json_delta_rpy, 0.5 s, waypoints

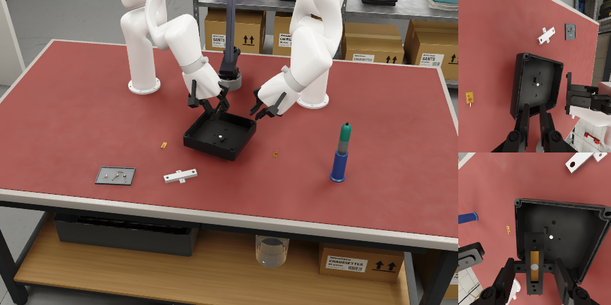R 391 16 930, 1 42 -91, -21 -88 -42, 57. L 411 155 937, 0 -64 -77, -10 -76 64, 15. Camera 1718 254 1869, -76 -11 -64, -15 99 0

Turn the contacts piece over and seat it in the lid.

{"right": {"position": {"x": -8.3, "y": 12.5, "z": -65.6}, "rotation": {"roll": -24.7, "pitch": -0.4, "yaw": -4.9}, "grip": 0.54}, "left": {"position": {"x": -27.1, "y": 53.0, "z": -78.5}, "rotation": {"roll": 32.5, "pitch": -0.5, "yaw": -3.6}}}
